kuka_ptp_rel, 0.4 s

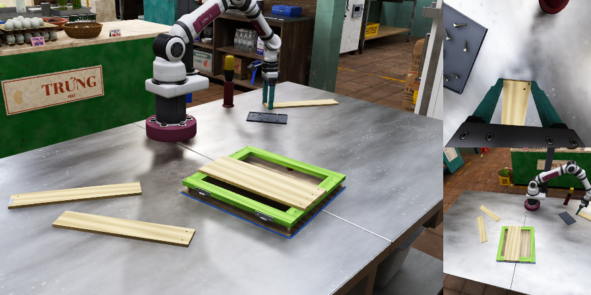R joints -86 54 84 -13 50 13, 30 470 12, 0 0 -100, -87 49 0, 57. Camera 1113 -875 559, -65 65 -40, 70 71 2

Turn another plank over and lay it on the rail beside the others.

PTP_REL {A1 2.34, A2 -3.69, A3 -1.70, A4 -0.05, A5 10.86, A6 -1.78}
GRIP(46.6)
